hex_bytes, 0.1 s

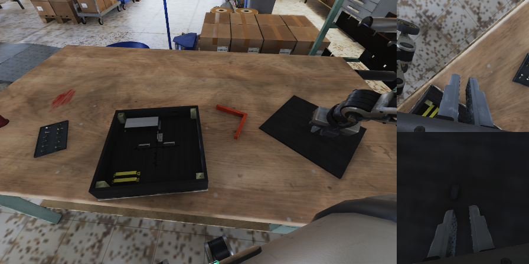R 429 451 388, 20 90 40, 89 1 -46, 18. L -431 276 151, -1 100 -1, -51 0 86, 10. Base. Head -20 50. Camera 1247, 0 76 64, 100 0 0

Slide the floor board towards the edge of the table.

84D7F08127B87C78ADCF8800800800800800800E7E800800800800800
